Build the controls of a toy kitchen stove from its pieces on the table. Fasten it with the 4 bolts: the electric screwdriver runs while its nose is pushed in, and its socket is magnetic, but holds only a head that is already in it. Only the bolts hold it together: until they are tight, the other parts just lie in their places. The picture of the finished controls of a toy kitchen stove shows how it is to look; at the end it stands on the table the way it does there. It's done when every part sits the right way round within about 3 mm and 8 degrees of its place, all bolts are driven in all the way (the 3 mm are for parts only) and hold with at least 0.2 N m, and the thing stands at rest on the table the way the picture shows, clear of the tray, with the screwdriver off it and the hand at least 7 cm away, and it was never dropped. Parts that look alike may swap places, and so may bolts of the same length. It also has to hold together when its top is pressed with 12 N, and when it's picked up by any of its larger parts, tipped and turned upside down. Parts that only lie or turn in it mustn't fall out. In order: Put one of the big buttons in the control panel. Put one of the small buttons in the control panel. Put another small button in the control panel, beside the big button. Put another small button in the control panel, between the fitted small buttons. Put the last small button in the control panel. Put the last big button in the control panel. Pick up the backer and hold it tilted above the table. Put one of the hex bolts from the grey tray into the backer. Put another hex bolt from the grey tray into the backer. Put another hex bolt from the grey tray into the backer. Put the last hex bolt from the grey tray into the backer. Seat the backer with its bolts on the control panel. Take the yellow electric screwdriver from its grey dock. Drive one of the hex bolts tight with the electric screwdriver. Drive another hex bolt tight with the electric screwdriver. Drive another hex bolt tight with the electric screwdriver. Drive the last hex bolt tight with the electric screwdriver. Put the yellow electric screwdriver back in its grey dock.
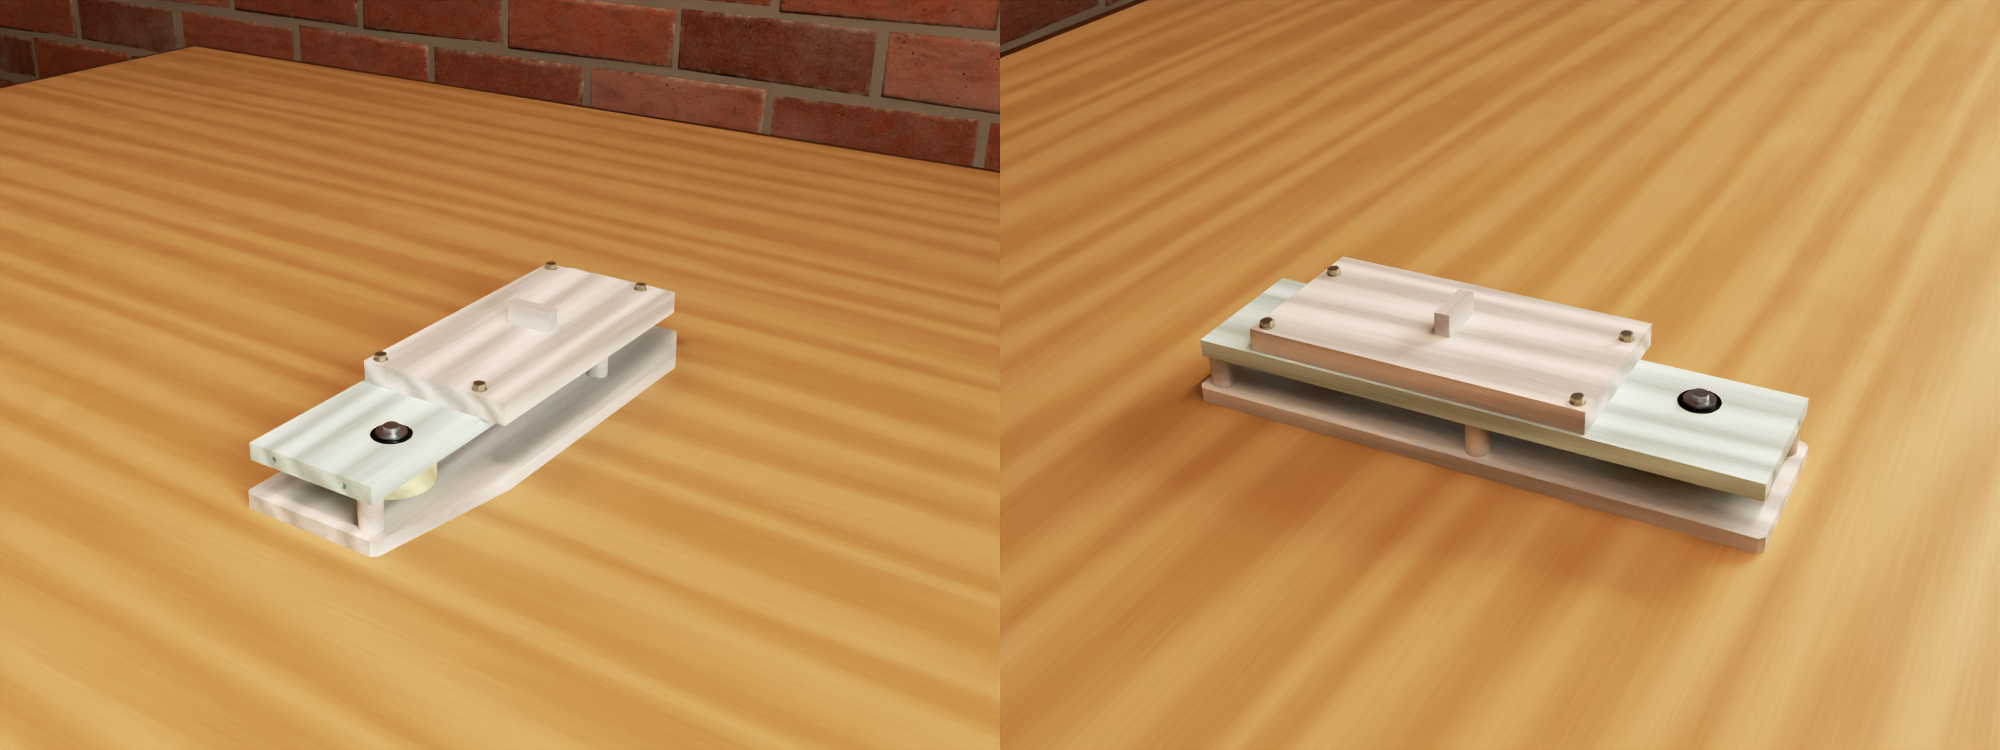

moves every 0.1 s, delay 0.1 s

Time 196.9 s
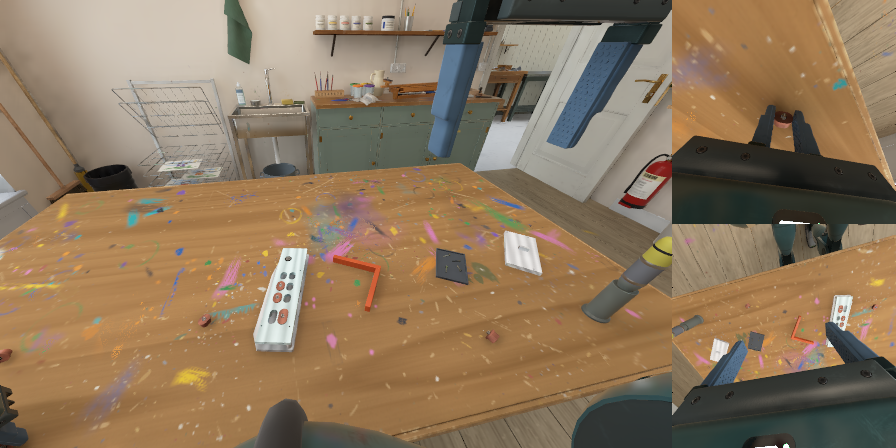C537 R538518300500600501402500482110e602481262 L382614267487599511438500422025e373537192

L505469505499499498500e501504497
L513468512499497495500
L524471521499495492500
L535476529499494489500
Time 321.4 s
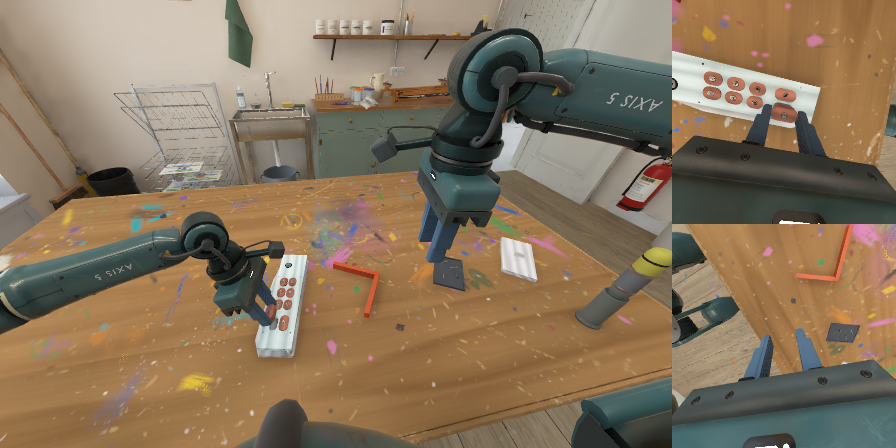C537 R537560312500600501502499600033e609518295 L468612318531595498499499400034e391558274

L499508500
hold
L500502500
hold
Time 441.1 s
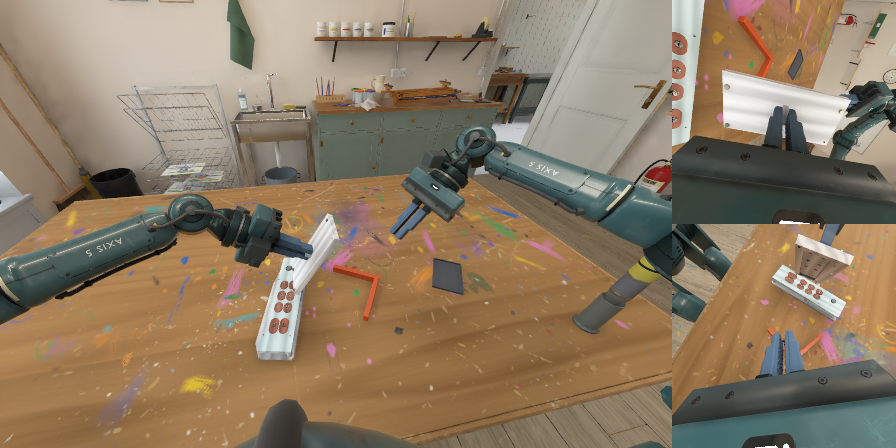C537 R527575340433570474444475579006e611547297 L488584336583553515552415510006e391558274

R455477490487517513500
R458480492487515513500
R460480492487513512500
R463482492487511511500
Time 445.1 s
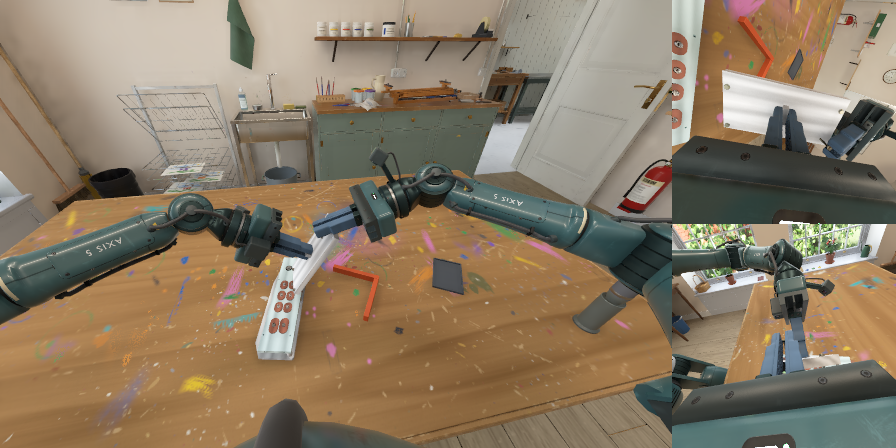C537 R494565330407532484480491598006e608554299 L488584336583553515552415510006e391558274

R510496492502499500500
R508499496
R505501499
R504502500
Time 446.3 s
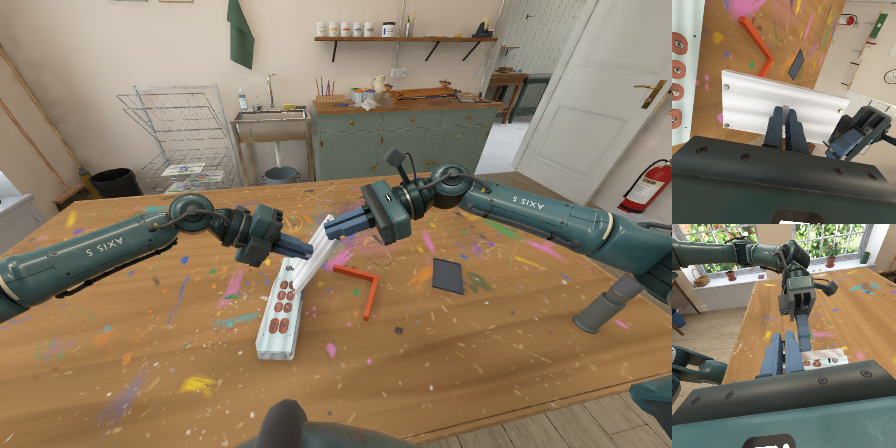C537 R498565329407532483479489597006e611554296 L488584336583554515553416510006e391557274

R501499498501500497500
R500500499502500491500
R499501500503500484500
R498502501503500481500
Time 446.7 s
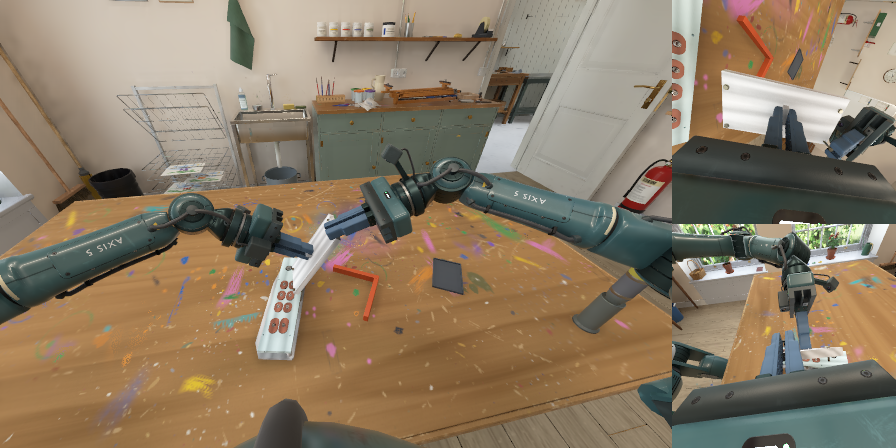C537 R498565328411543484478490597006e610549298 L488584336583553515552415510006e391558274

R499503500503500481500
R499503500504500481500
R499503500503500483500
R500502500502500490500
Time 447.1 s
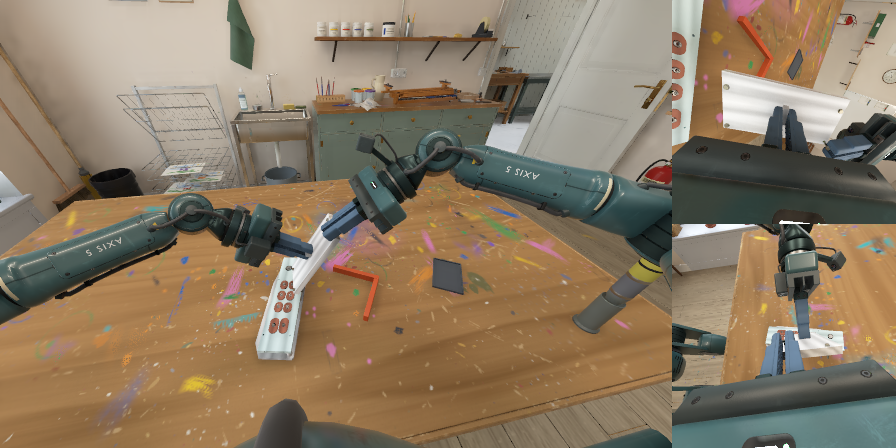C537 R497566329426566487475491597006e605541303 L488584336584553515552415510006e391558274

hold
R502500500
hold
hold
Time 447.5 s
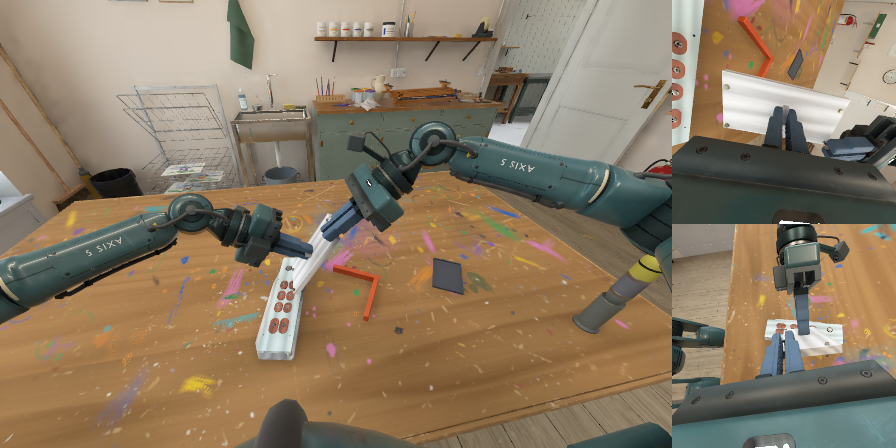C537 R497567329427568487475492597006e604540304 L488584336583553515552415510006e391557274

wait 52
R502501500
R503502500
R504502501
R503501501500500500514
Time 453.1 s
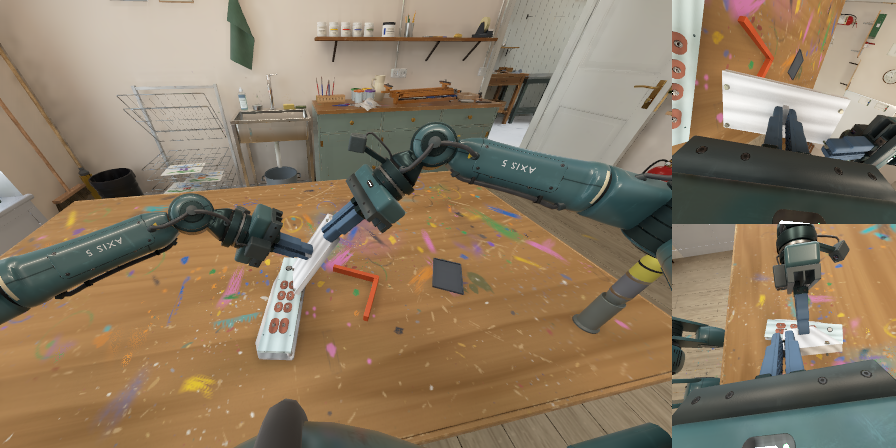C537 R498567329427568487475491597006e605540303 L488584336583553515552415510006e391558274

R502500501500500500508
hold
hold
R500497500 L500500500499500500500
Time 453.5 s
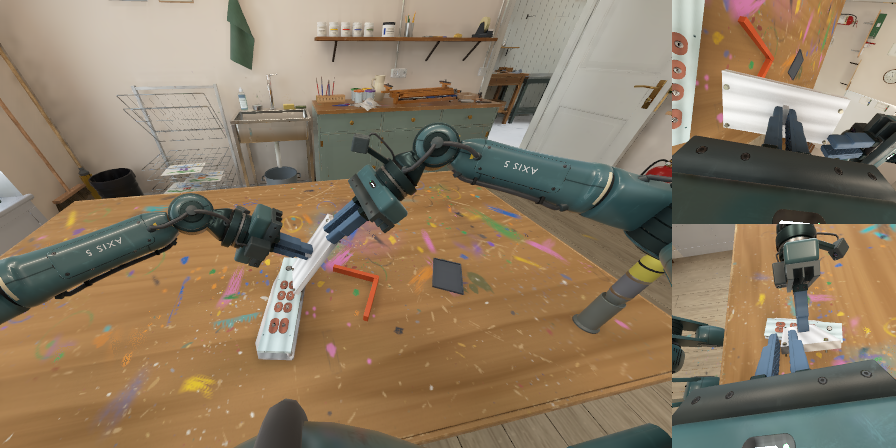C537 R499567329427567487475491596014e605541303 L488584336583553515552415510006e391558274

R501491500 L499501500497498502500
R503485500500501499500 L497503499493496504500
R508484499499502498500e503489497 L495505499490494506500
R516486499497503497540 L494507499487492508500
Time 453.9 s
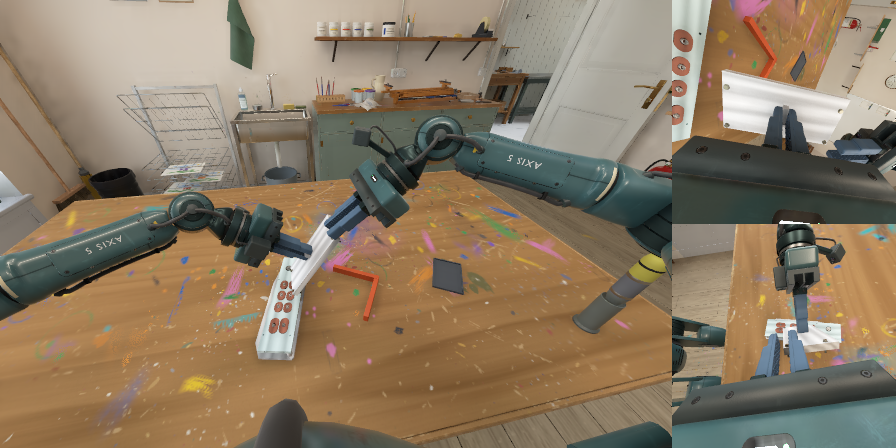C537 R500563329428568488476492597014e606538302 L487585336581557515555418518006e391555274

R530489499494506495540 L493508498485489510500
R542493500492508493540 L491509498484487511500
R550494498491510491538 L490508498484486512500
R552495498491512489500 L490508498484486512500
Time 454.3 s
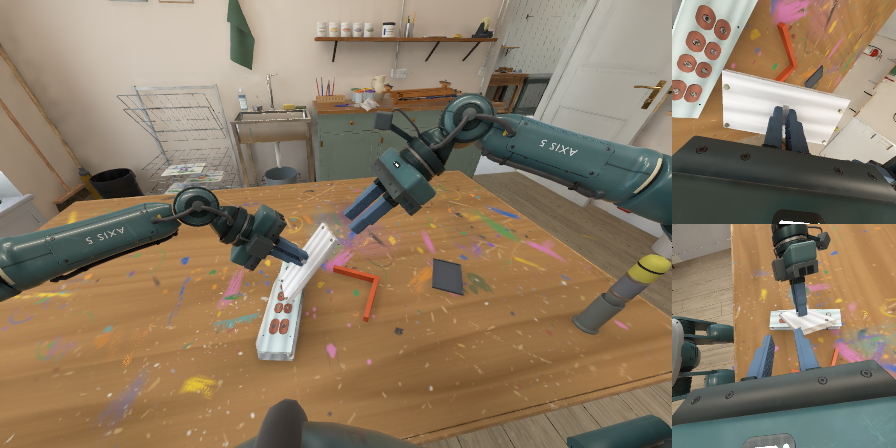C537 R513560329432573488485502599038e614536295 L484589335569571513560433544006e392547277

R553496500491513489500 L490509498485485512500
R554497500491513489500 L490509498486484512500
R555498498492513489500e518496474 L490509498487484513500
R555499497492513489500 L490509498488483513500
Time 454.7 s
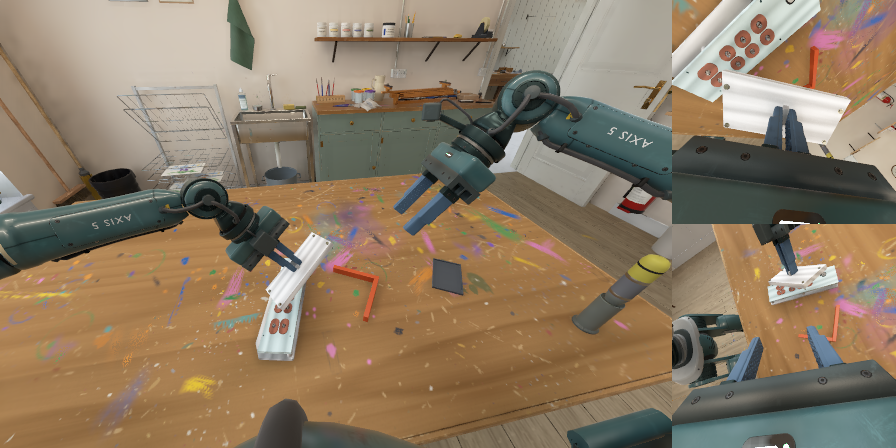C537 R536558328442581490505515599063e622535284 L480593334553584510558456569006e396540280

R554500498492514489500 L490508498489482513500
R554500500493514489500 L491509498490482512500
R556500500494515489500 L491509498491482512500
R557501499494515490500 L490509498492482513500
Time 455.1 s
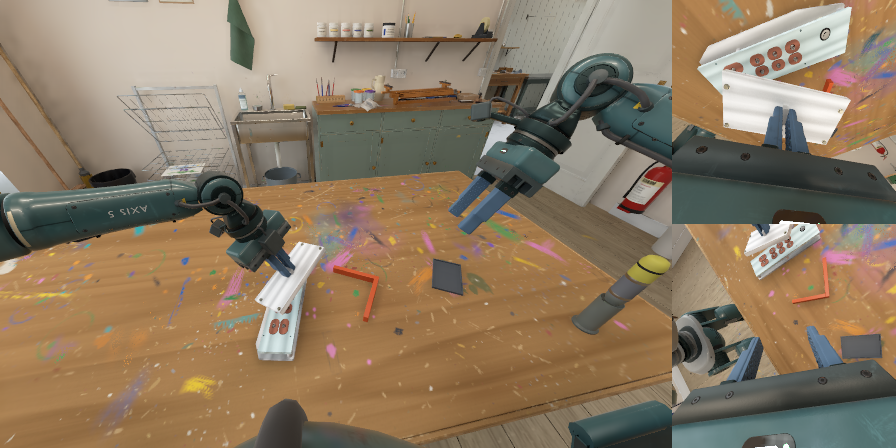C537 R559558327453588492528523593063e628536275 L476596333534594507544478587006e400534283

R558503498494515490500 L490509498493483513500
R557504499494515489500 L491510498494484511500
R556505500495515489500 L491510499495485510500
R554506500496516490500 L492510499496486510500
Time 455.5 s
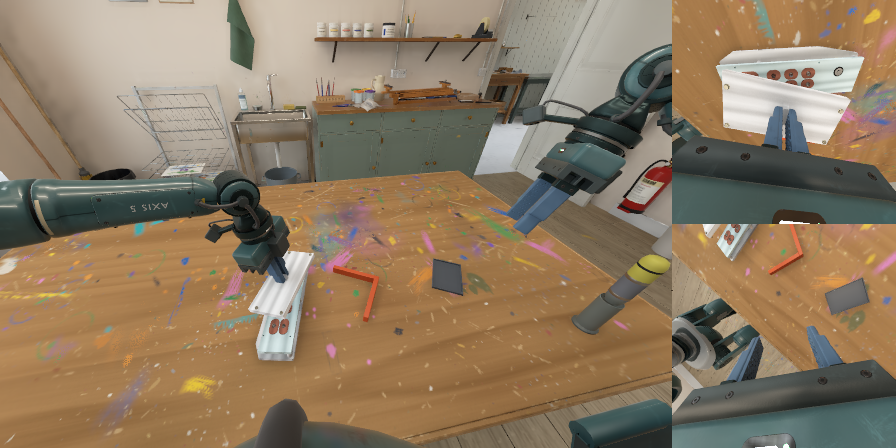C537 R582559327464593494551525583063e631538267 L472600332516599504524492597006e406531286

R554507500497516490500 L492510498497487509500e512493506
R555507500497516490500 L494511498498489508500
R554506499497516490500 L495514499499492506500
R555506498498516490500 L496518499499494504500
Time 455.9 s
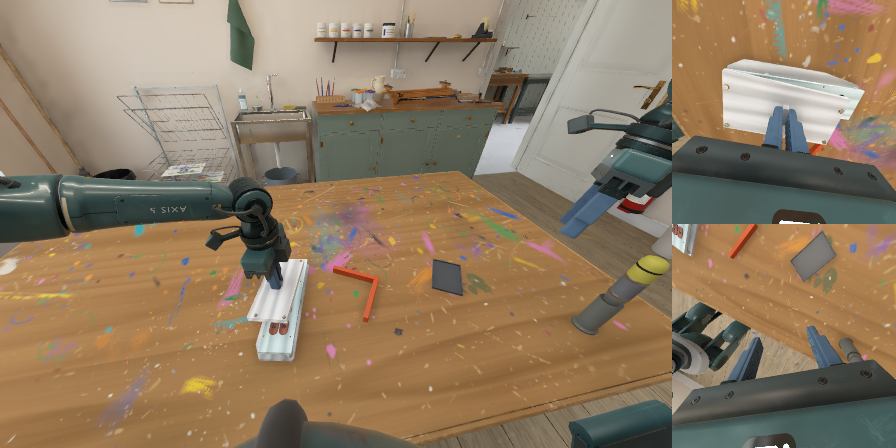C537 R605562326476597496571520567063e633540261 L469606332503600501507499600006e410530289

R556507498498516490500 L498519500499497502500
R556508498499516490500e502506494 L500519500
R553509499500516490500 L501516500500500500500
R550508499500515491500 L500512500
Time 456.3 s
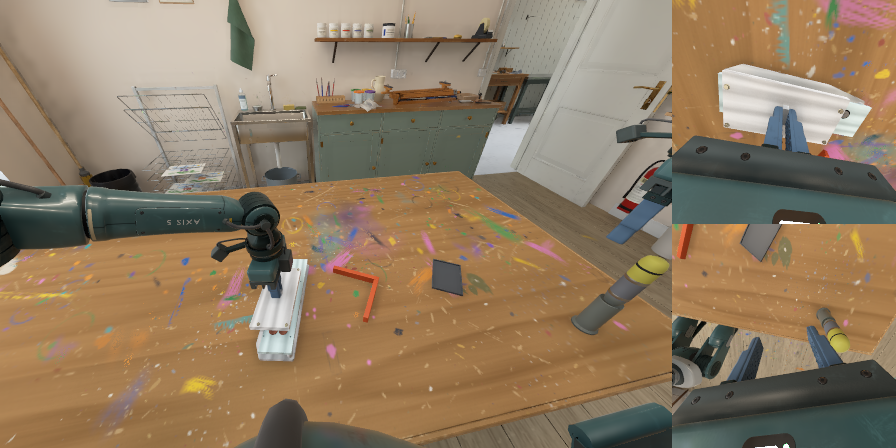C537 R628564325488599498587511548063e634540258 L468612332500600500503500600006e412534290

R543508500500513492500 L500507501
R536509500501510493500 L499506501
R528509501501508495500
R519508500501506497500
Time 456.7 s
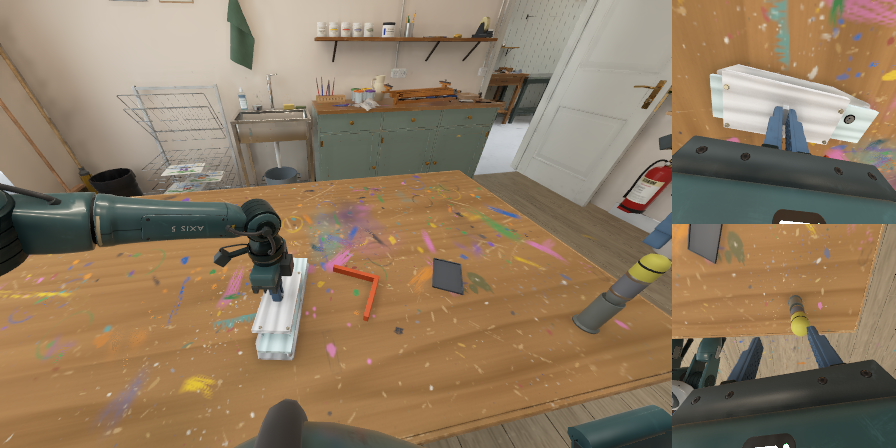C537 R645567325498600499595502532063e634540257 L468615332501600500503500600006e412535290

R509509500
R503508500500501499500
R500505500500500499500
hold
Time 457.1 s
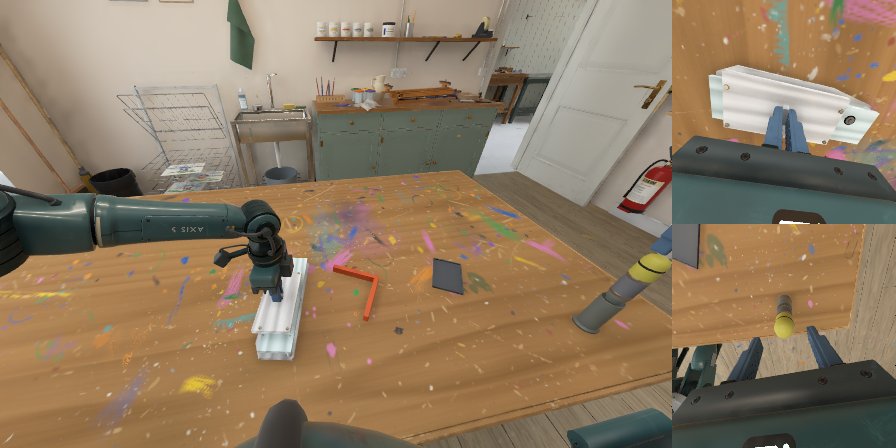C537 R649570325500600500596500528063e634541256 L468615332501600500503500600006e412535290

R500500500
hold
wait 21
L501501499
L501502499501500500500
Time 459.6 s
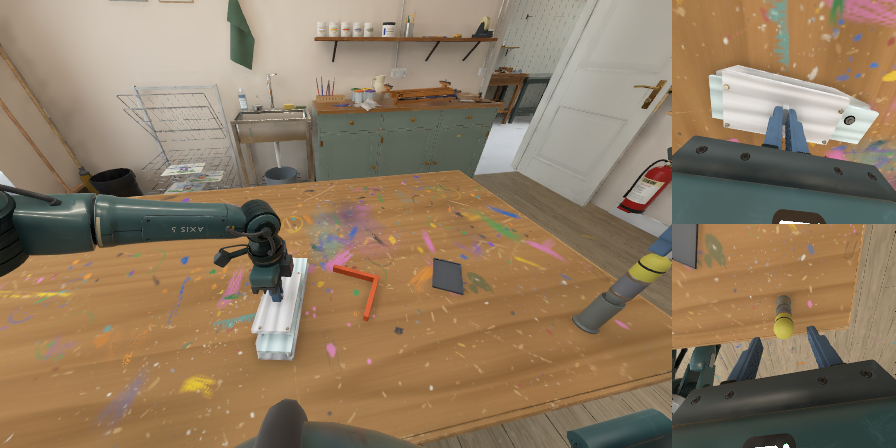C537 R649571325501600500596499528063e634541256 L468615332501600500503500600006e412535290

L502504499
L501504500
L501504500
L500504500
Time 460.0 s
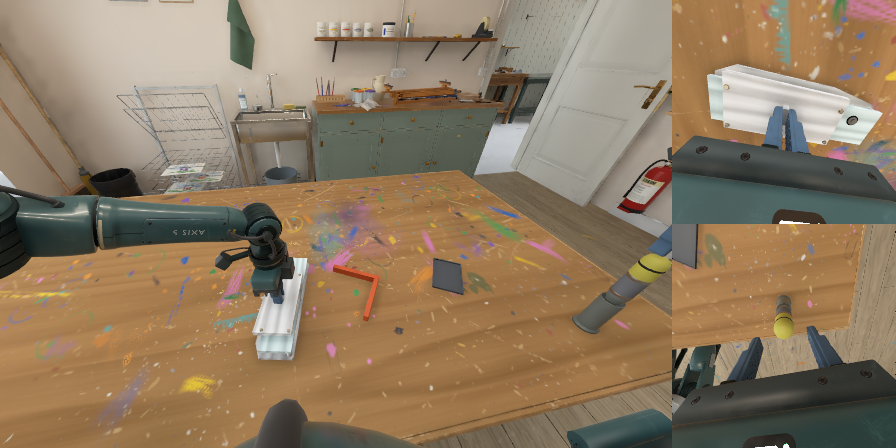C537 R649571325501600500596499528063e634541256 L469617332501600501503499600006e412536290

L500503500
L500502500
L500501500
L500501500
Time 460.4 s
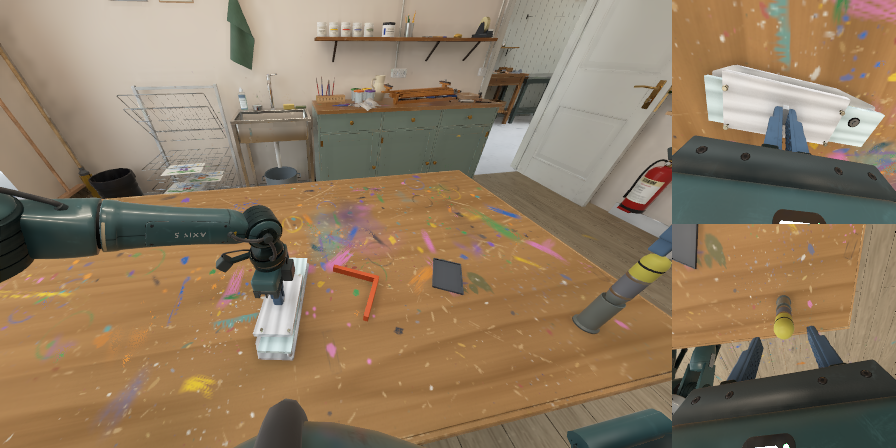C537 R649571325501600500596499528063e634541256 L469618332501600501503499600006e412536290

L500502500
L500502499
L500503499
hold
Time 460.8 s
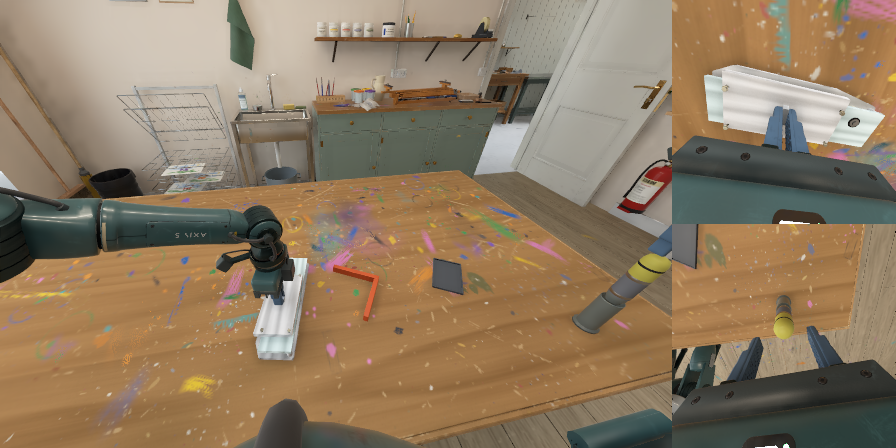C537 R649571325501600500596499528063e634541256 L469618332501600501503499600006e412536291

hold
hold
hold
hold
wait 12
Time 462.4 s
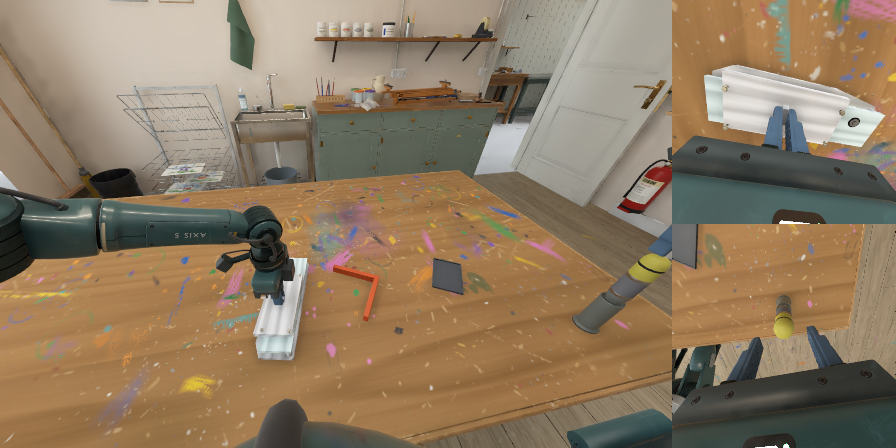C537 R649571325501600500596499528063e634541256 L469618332501600501503499600006e412536291

hold
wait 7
L499502499
L498500499
L498500498
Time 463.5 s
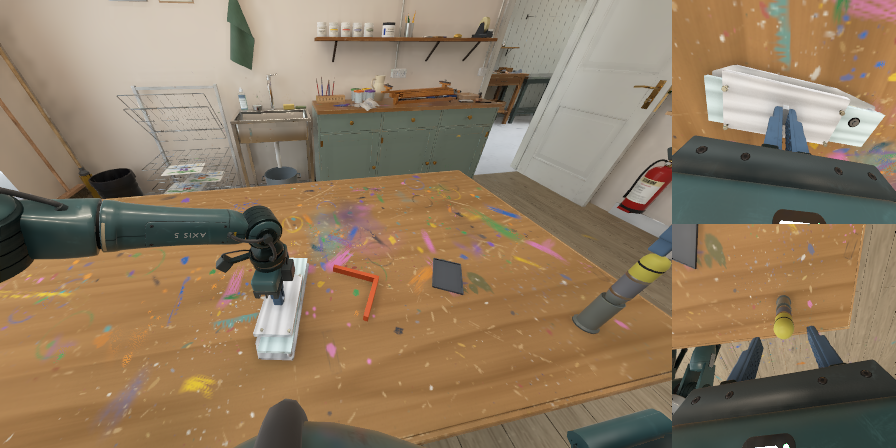C537 R649571325501600500596499528063e634541256 L468618332501600501503499600006e412536290

L499500498
L501500499
L502501499
L502501500
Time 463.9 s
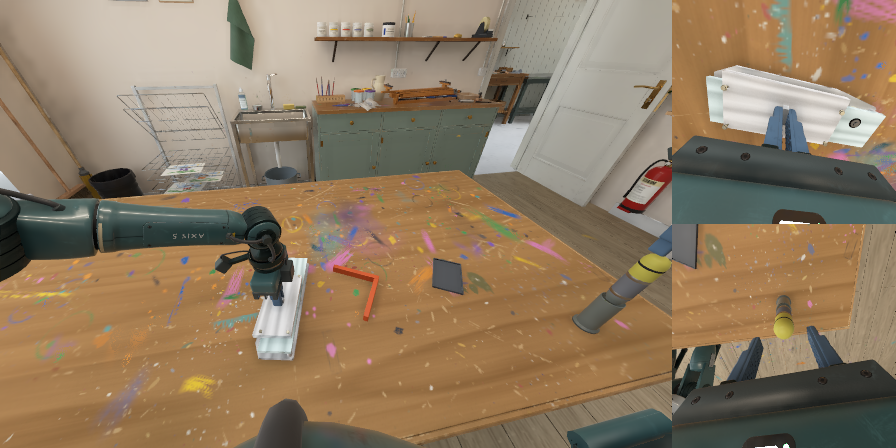C537 R649571325501600500596499528063e634541256 L469618331500600501503499600006e412536290

L502501501
L501501502
hold
L499501502
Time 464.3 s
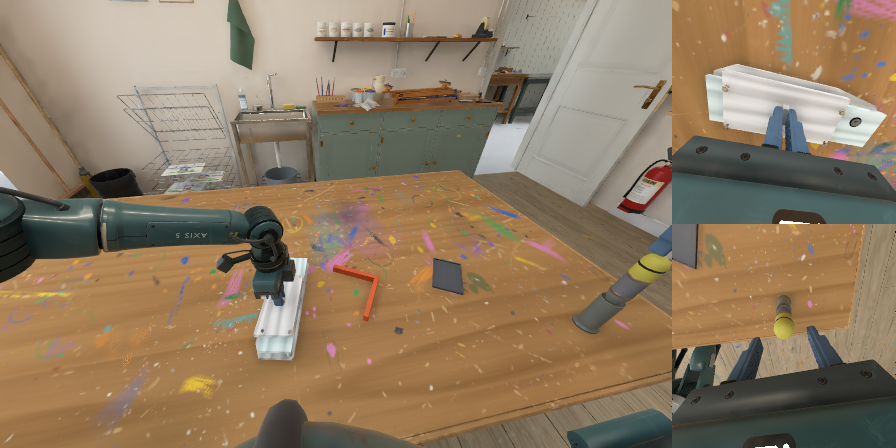C537 R649571325501600500596499528063e634541256 L469618332501600501503499600006e412536291

L498500501
hold
L499500500
L499501499
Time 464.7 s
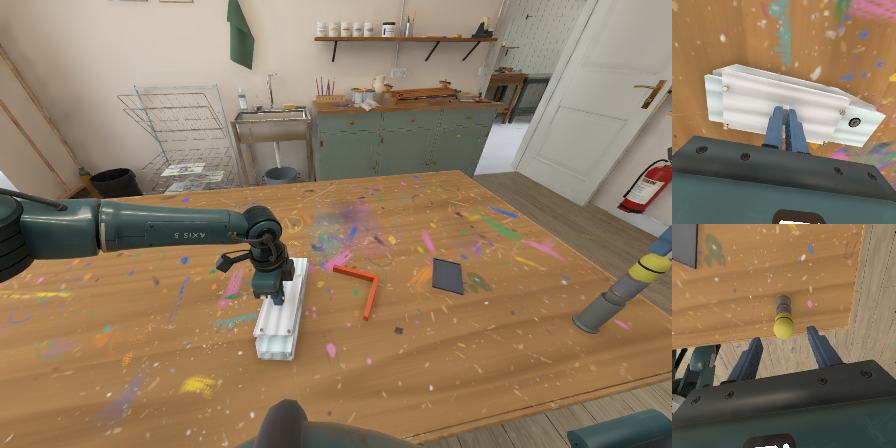C537 R649571325501600500596499528063e634541256 L469618332501600501503499600006e412536290

hold
L500500499
hold
L501501499
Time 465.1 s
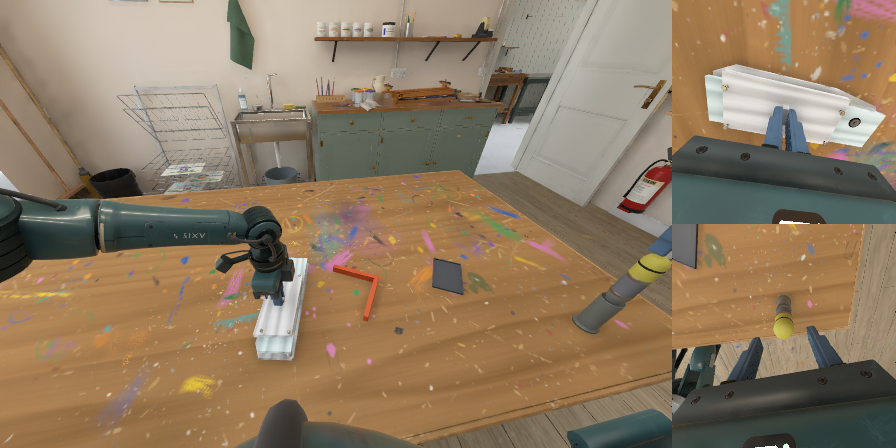C537 R649571325501600500596499528063e634541256 L469618332501600501503498600006e412536290

L501501500
L501501500500500500500
L500500501
hold
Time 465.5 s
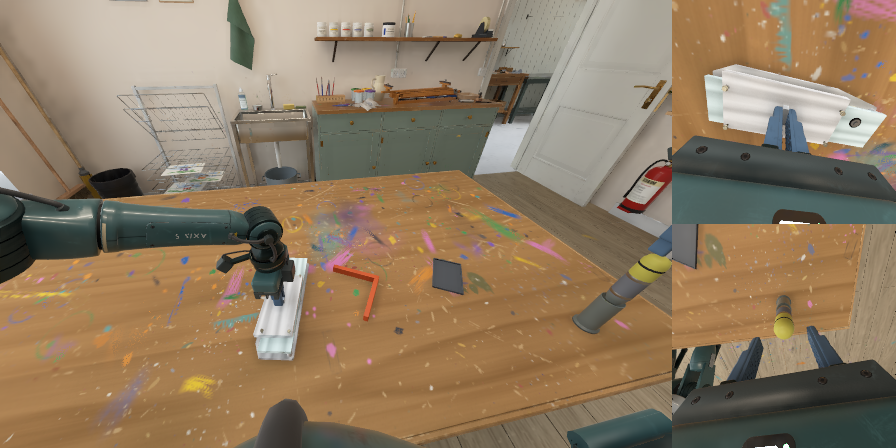C537 R649571325501600500596499528063e634541256 L469618332501600501503499600006e412536291

L500500500
hold
hold
hold
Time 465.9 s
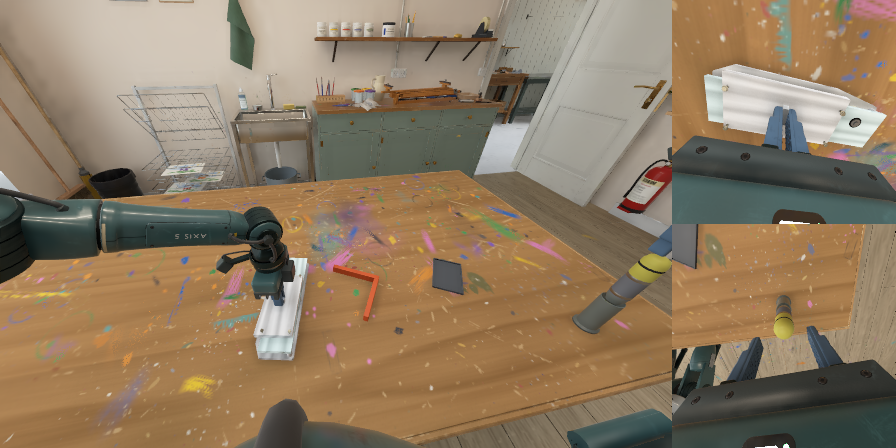C537 R649571325501600500596499528063e634541256 L469618332501600501503499600006e412536290

hold
hold
hold
hold
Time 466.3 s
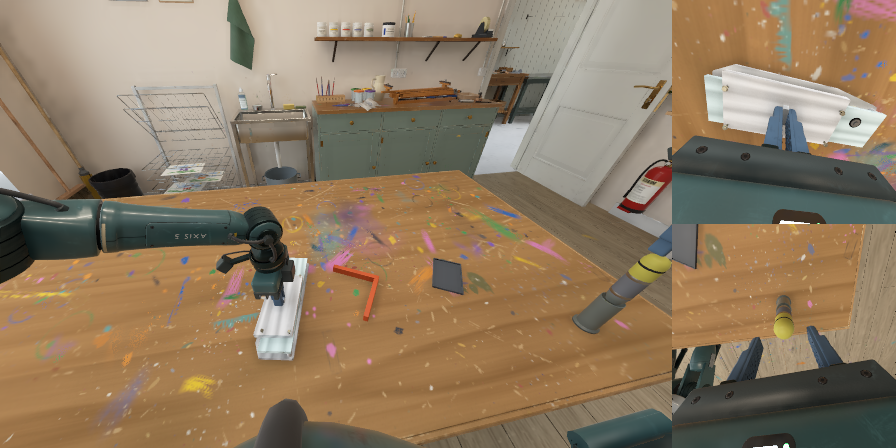C537 R649571325501600500596499528063e634541256 L469618332501600501503499600006e412536290

hold
hold
hold
hold
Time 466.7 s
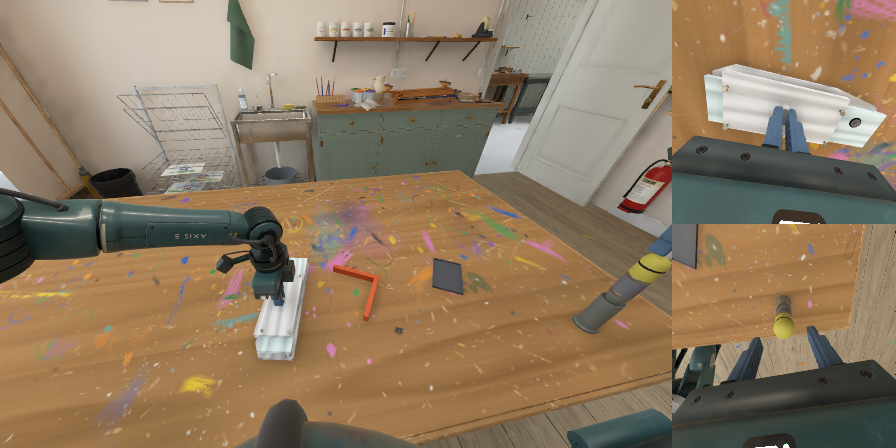C537 R649571325501600500596499528063e634541256 L469618332501600501503499600006e412536290

hold
hold
hold
hold
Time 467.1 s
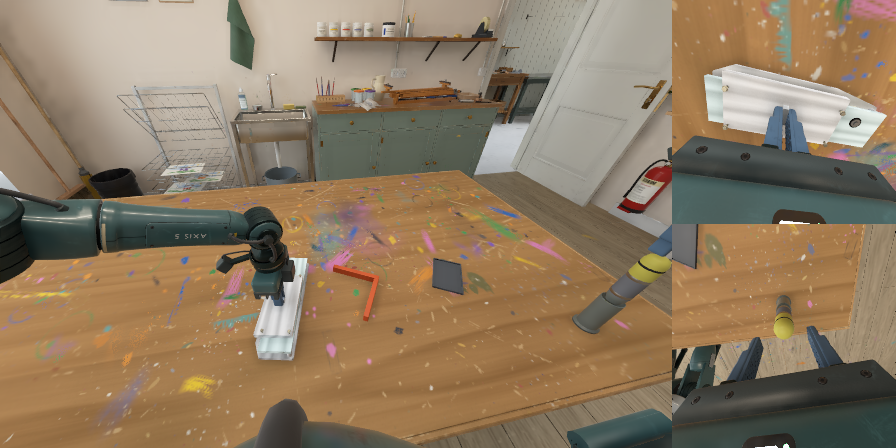C537 R649571325501600500596499528063e634541256 L469618332501600501503499600006e412536290

hold
hold
hold
hold
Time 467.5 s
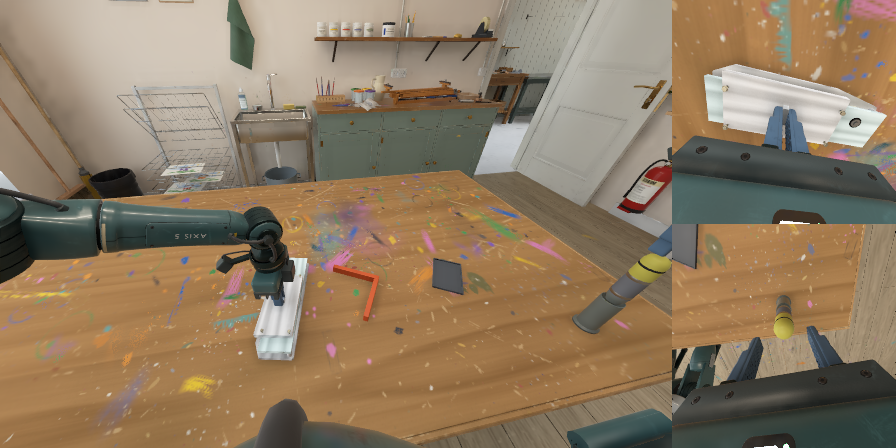C537 R649571325501600500596499528063e634541256 L469618332501600501503499600006e412536290

hold
hold
hold
hold
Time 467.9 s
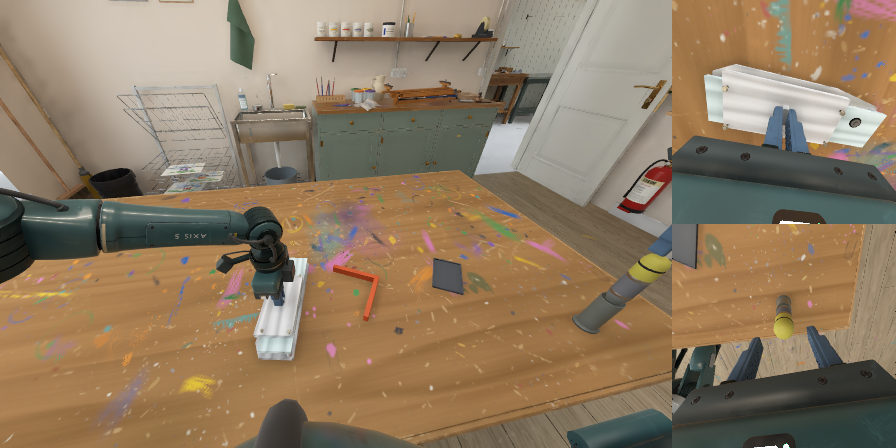C537 R649571325501600500596499528063e634541256 L469618332501600501503499600006e412536290

hold
hold
hold
hold
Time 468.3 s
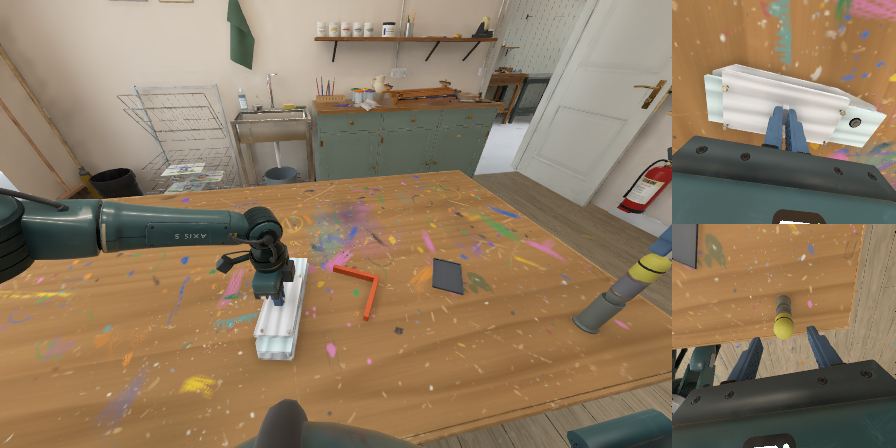C537 R649571325501600500596499528063e634541256 L469618332501600501503499600006e412536290

hold
hold
hold
hold
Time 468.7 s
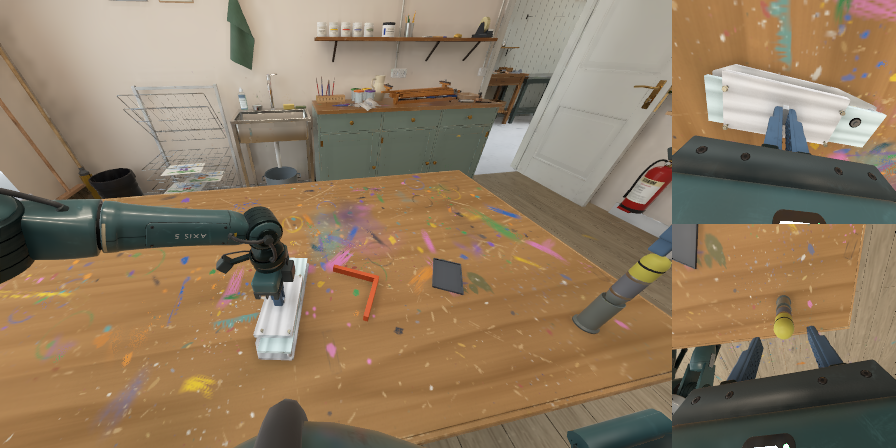C537 R649571325501600500596499528063e634541256 L469618332501600501503499600006e412536290

hold
hold
hold
hold
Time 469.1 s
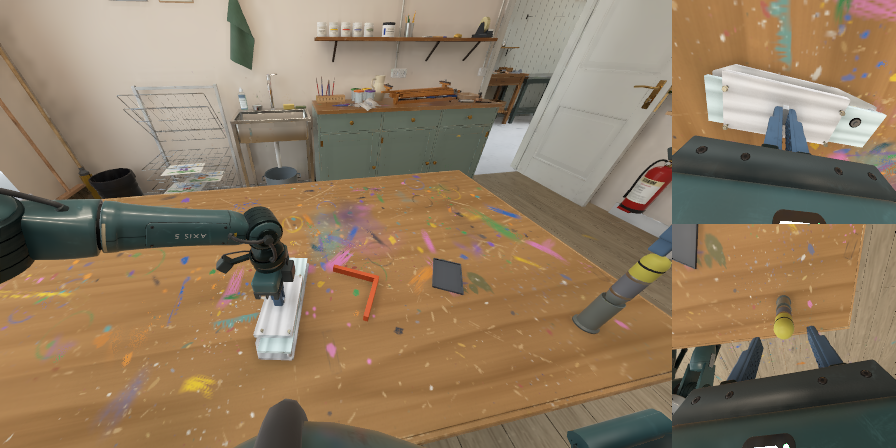C537 R649571325501600500596499528063e634541256 L469618332501600501503499600006e412536290

hold
hold
hold
hold
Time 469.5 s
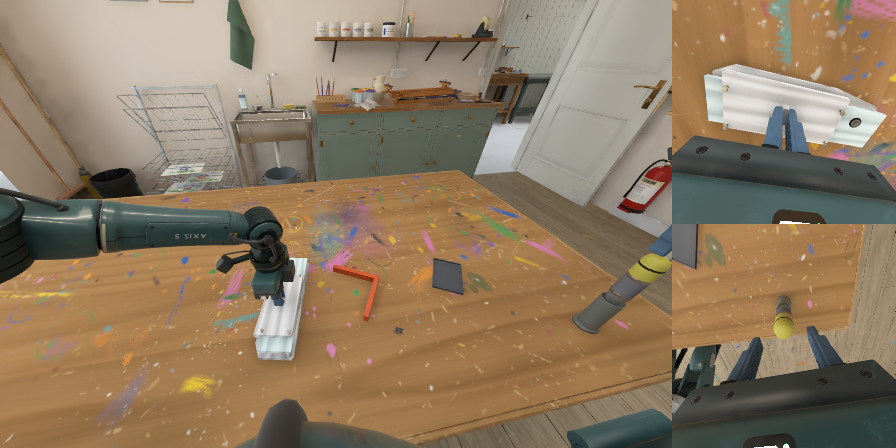C537 R649571325501600500596499528063e634541256 L469618332501600501503499600006e412536290

hold
hold
hold
hold
